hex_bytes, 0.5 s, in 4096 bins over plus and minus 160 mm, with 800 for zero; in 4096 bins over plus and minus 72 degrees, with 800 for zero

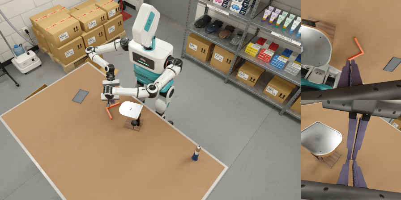R -301 1407 1089, 6 76 -64, -100 0 -10, 12. L -297 1392 1062, -4 94 34, -99 0 -10, 5. Base. Camera 1615, 0 79 61, 100 0 0

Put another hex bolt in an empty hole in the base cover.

76C82E7818047F4815E8C8017FF7947FA807821FFF800800800
